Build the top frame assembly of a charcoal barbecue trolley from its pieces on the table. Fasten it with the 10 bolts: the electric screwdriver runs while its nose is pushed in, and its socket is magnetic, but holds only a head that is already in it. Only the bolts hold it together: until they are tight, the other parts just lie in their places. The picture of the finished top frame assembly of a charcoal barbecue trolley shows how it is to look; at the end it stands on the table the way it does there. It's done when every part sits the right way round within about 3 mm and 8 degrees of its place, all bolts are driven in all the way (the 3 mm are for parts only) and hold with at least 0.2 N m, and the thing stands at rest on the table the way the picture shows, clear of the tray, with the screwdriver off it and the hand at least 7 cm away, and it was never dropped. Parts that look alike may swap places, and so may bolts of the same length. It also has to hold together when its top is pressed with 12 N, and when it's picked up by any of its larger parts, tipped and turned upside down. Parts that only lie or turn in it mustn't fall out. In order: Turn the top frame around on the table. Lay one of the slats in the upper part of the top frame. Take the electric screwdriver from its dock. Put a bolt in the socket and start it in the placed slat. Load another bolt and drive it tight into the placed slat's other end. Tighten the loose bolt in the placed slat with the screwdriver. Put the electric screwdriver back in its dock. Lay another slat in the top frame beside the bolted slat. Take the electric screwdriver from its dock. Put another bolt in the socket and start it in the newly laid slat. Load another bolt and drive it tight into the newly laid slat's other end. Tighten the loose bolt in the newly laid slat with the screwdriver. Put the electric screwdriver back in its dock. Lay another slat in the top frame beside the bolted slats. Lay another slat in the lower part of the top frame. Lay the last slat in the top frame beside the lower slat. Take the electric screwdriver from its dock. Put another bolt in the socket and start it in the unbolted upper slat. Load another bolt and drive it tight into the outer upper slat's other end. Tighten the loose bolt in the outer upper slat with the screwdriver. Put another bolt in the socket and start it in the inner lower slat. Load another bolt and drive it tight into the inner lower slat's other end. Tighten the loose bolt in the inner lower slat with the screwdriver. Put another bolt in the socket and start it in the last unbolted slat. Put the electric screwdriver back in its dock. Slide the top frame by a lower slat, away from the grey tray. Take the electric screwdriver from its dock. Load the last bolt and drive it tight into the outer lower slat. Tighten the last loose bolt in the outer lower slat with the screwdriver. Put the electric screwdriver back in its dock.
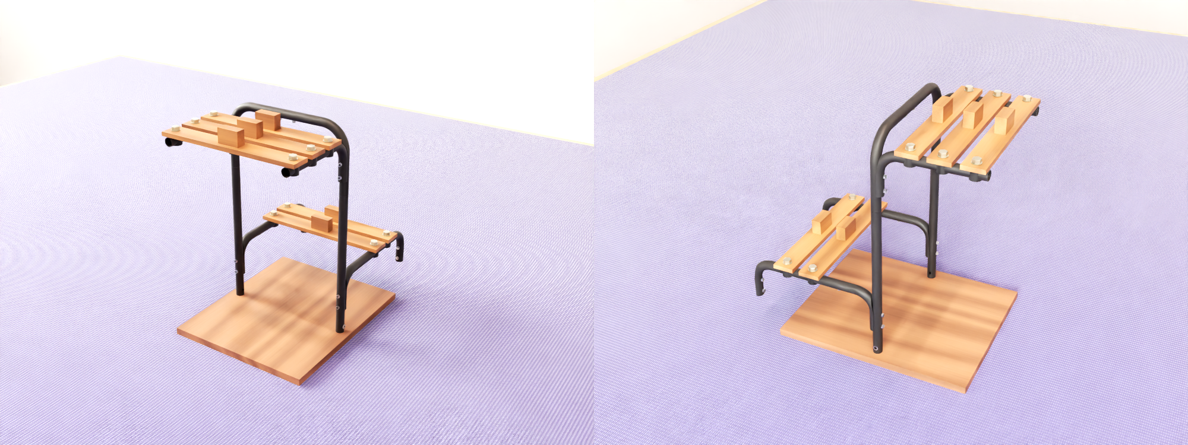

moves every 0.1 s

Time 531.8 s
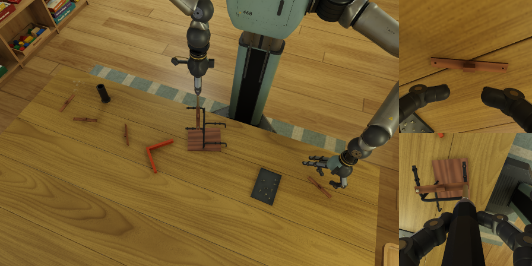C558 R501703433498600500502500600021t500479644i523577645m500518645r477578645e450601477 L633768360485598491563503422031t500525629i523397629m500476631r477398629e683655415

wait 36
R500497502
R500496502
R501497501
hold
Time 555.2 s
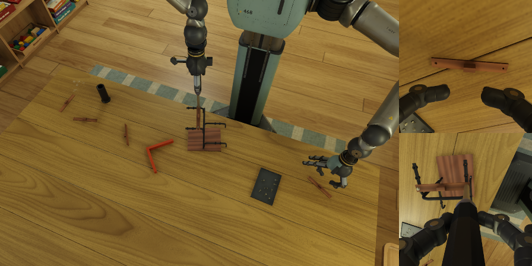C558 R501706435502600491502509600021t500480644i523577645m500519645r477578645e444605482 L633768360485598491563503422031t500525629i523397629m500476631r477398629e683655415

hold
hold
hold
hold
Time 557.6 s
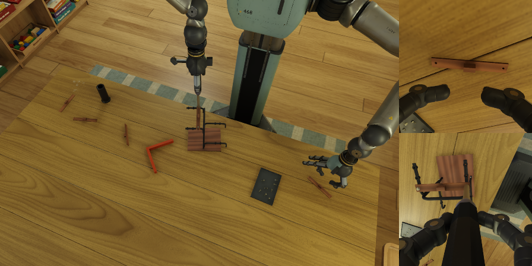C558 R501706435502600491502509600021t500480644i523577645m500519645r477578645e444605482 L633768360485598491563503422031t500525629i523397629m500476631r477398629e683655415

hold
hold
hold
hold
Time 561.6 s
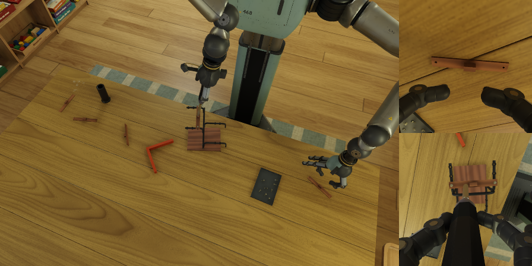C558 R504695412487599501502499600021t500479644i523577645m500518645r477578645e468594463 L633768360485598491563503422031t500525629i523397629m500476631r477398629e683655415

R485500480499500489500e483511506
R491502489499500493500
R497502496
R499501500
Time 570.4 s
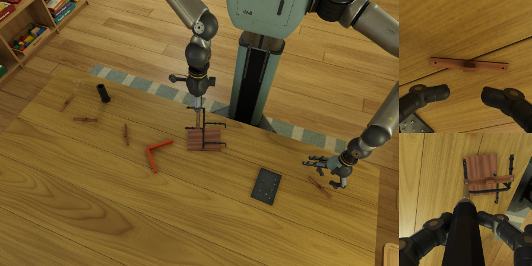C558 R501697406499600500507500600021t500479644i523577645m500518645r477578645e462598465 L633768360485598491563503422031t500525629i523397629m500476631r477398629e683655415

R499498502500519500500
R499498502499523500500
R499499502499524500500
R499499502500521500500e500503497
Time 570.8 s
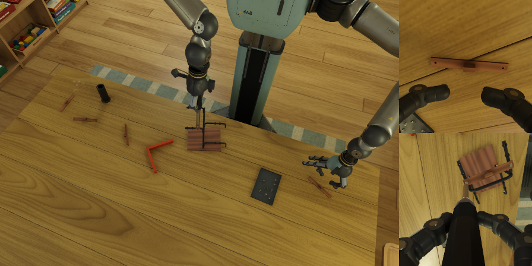C558 R500697406498600500538501593021t500479644i523577645m500518645r477578645e461600464 L633768360485598491563503422031t500525629i523397629m500476631r477398629e683655415

R500499502500518500500
R500499502500512500500
R500500502500506500500
hold
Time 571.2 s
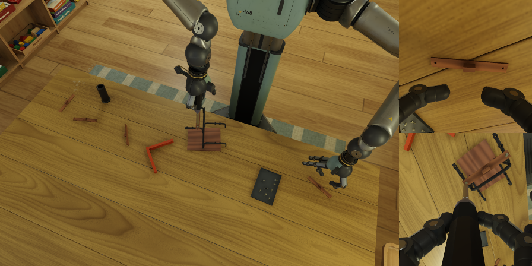C558 R500697406498600501555500584021t500479644i523577645m500518645r477578645e461601464 L633768360485598491563503422031t500525629i523397629m500476631r477398629e683655415

hold
hold
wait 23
R499501502
R499506502
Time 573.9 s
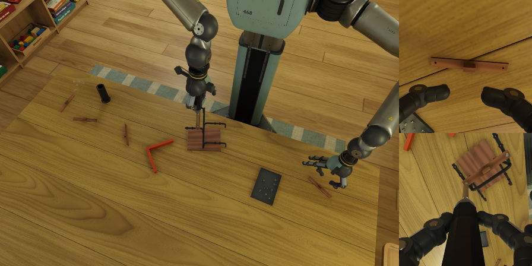C558 R500698406498600501555500584021t500479644i523577645m500518645r477578645e461601464 L633768360485598491563503422031t500525629i523397629m500476631r477398629e683655415

R500509502
R500508502
R500506502
R499504502
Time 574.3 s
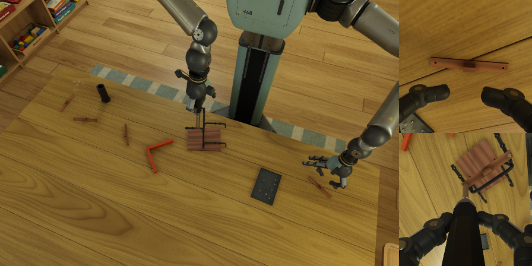C558 R501702406498600501555500584021t500479644i523577645m500518645r477578645e460603462 L633768360485598491563503422031t500525629i523397629m500476631r477398629e683655415

R499502502
R499501502
R500501502
R500501501
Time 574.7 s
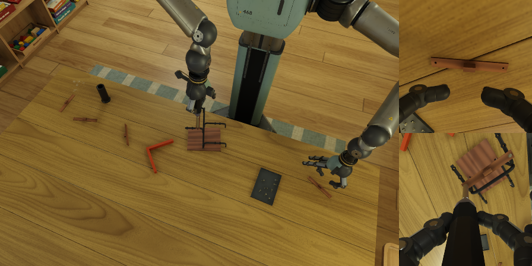C558 R500703406498600501555500584021t500479644i523577645m500518645r477578645e460604462 L633768360485598491563503422031t500525629i523397629m500476631r477398629e683655415

hold
hold
hold
hold
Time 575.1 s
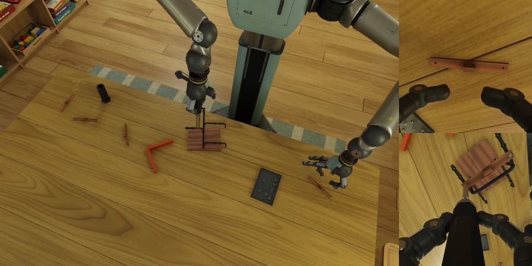C558 R501703406498600501555500584021t500479644i523577645m500518645r477578645e460604462 L633768360485598491563503422031t500525629i523397629m500476631r477398629e683655415

hold
hold
hold
hold
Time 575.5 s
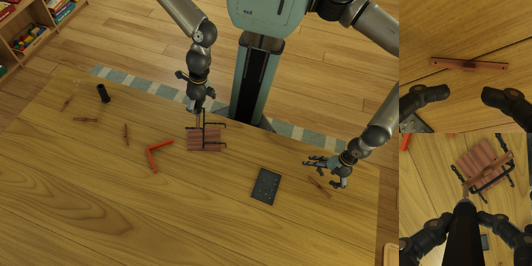C558 R501703406498600501555500584021t500479644i523577645m500518645r477578645e460604462 L633768360485598491563503422031t500525629i523397629m500476631r477398629e683655415

hold
hold
hold
hold
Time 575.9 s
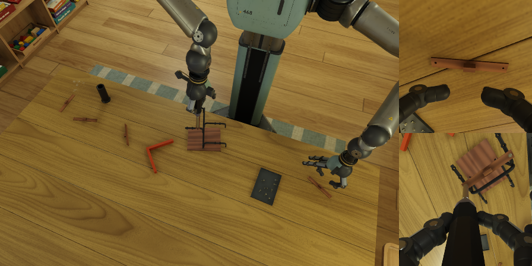C558 R501703406498600501555500584021t500479644i523577645m500518645r477578645e460604462 L633768360485598491563503422031t500525629i523397629m500476631r477398629e683655415

hold
hold
hold
hold
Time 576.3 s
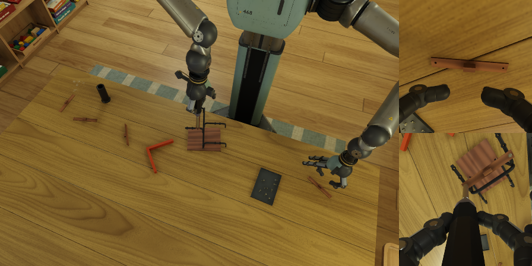C558 R501703406498600501555500584021t500479644i523577645m500518645r477578645e460604462 L633768360485598491563503422031t500525629i523397629m500476631r477398629e683655415

hold
hold
hold
hold
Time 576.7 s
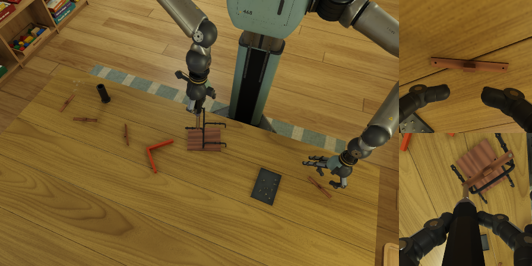C558 R501703406498600501555500584021t500479644i523577645m500518645r477578645e460604462 L633768360485598491563503422031t500525629i523397629m500476631r477398629e683655415

hold
hold
hold
hold
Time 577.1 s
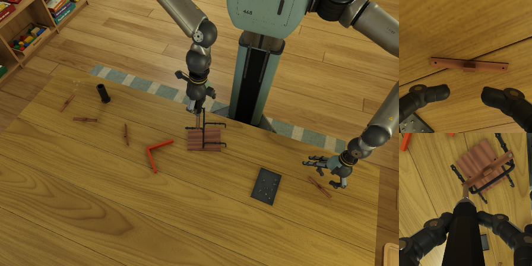C558 R501703406498600501555500584021t500479644i523577645m500518645r477578645e460604462 L633768360485598491563503422031t500525629i523397629m500476631r477398629e683655415

hold
hold
hold
hold
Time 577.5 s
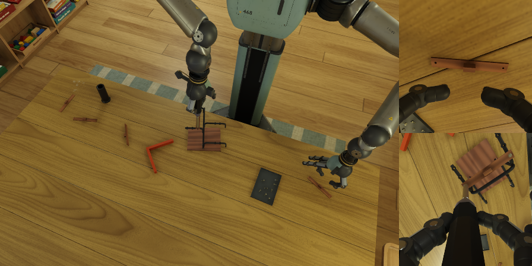C558 R501703406498600501555500584021t500479644i523577645m500518645r477578645e460604462 L633768360485598491563503422031t500525629i523397629m500476631r477398629e683655415

hold
hold
hold
hold
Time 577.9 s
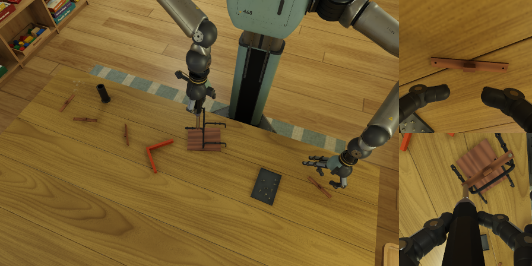C558 R501703406498600501555500584021t500479644i523577645m500518645r477578645e460604462 L633768360485598491563503422031t500525629i523397629m500476631r477398629e683655415

hold
hold
hold
hold
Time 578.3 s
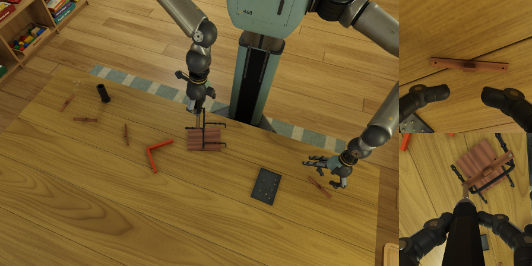C558 R501703406498600501555500584021t500479644i523577645m500518645r477578645e460604462 L633768360485598491563503422031t500525629i523397629m500476631r477398629e683655415

hold
hold
hold
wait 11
R499500502500499500500
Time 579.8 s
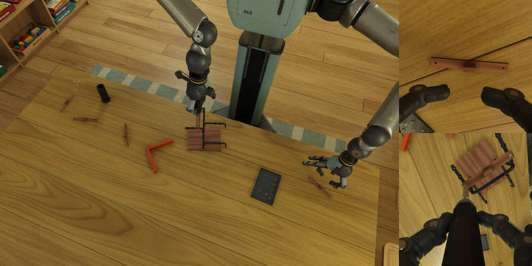C558 R501703406498600501555500584021t500479644i523577645m500518645r477578645e460604462 L633768360485598491563503422031t500525629i523397629m500476631r477398629e683655415

R499500502500493500500
R500500501499486500500
R500500501499483500500t500520491e504496500
R500500502500482500500
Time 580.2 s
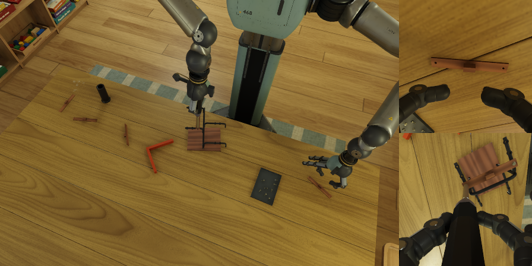C558 R501703406498600500537501593021t500479644i523577645m500518645r477578645e461603462 L633768360485598491563503422031t500525629i523397629m500476631r477398629e683655415

R500499502500482499500
R499498502500483500500
R499499502500483500500
R500499502500482500500
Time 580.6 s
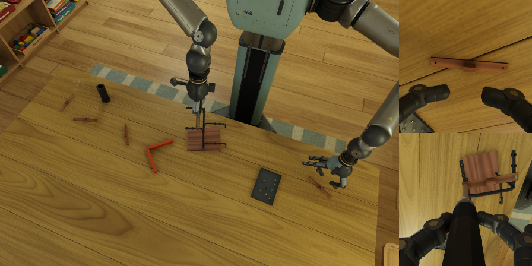C558 R501703406499600500511500599021t500479644i523577645m500518645r477578645e461602463 L633768360485598491563503422031t500525629i523397629m500476631r477398629e683655415

R500498502500482500500
R500498502500484500500
R499499501500490499500
hold
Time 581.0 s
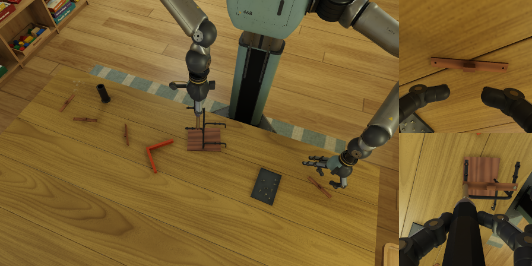C558 R500703406499600499492500600021t500479644i523577645m500518645r477578645e462601463 L633768360485598491563503422031t500525629i523397629m500476631r477398629e683655415

hold
R500498502
hold
hold
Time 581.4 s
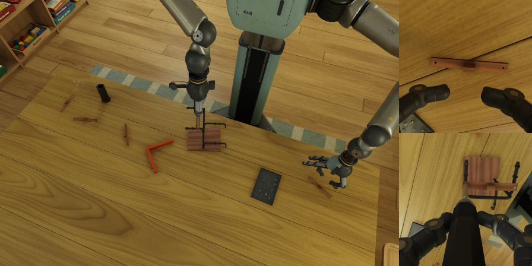C558 R501703406499600500492500600021t500479644i523577645m500518645r477578645e461601463 L633768360485598491563503422031t500525629i523397629m500476631r477398629e683655415

hold
hold
hold
hold
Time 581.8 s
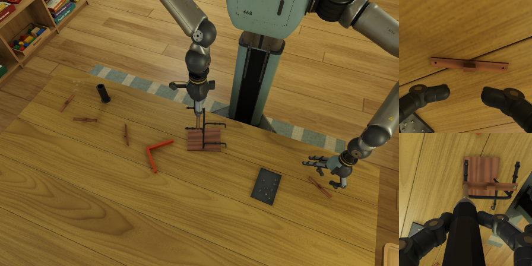C558 R501703406499600499492500600021t500479644i523577645m500518645r477578645e461601463 L633768360485598491563503422031t500525629i523397629m500476631r477398629e683655415

hold
hold
hold
hold
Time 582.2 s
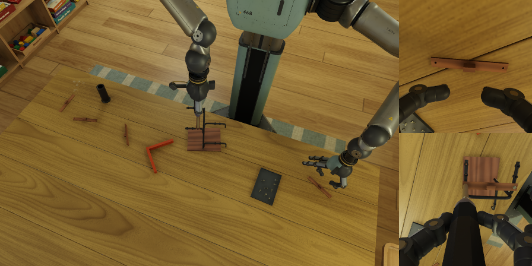C558 R501703406499600500492500600021t500479644i523577645m500518645r477578645e461601463 L633768360485598491563503422031t500525629i523397629m500476631r477398629e683655415

hold
hold
hold
hold
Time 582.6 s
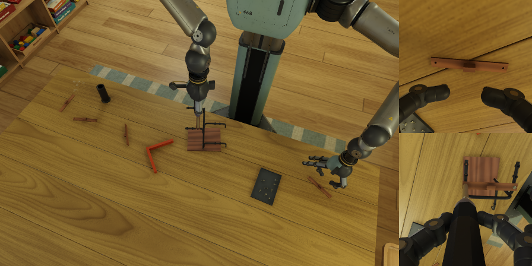C558 R501703406499600500492500600021t500479644i523577645m500518645r477578645e461601463 L633768360485598491563503422031t500525629i523397629m500476631r477398629e683655415

hold
hold
hold
hold
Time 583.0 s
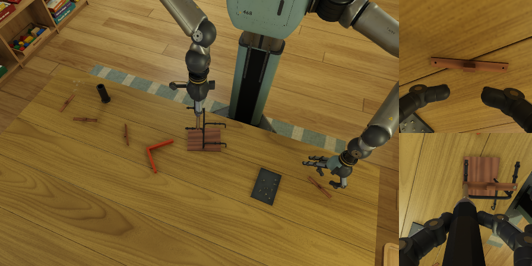C558 R501703406499600499492500600021t500479644i523577645m500518645r477578645e461601463 L633768360485598491563503422031t500525629i523397629m500476631r477398629e683655415

hold
hold
R499500501
R498504499502500499500e505501494
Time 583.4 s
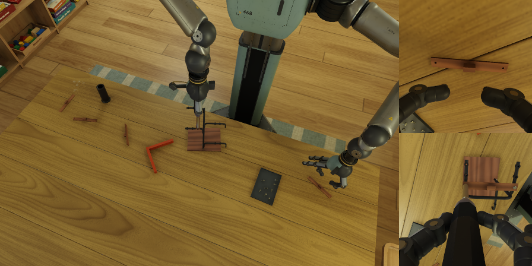C558 R500704406499600500492500600021t500480644i523577645m500518645r477578645e461601463 L633768360485598491563503422031t500525629i523397629m500476631r477398629e683655415

R498507498504500498500
R498510498504500498500
R497512499504500498500
R497513499504500498500t500519492
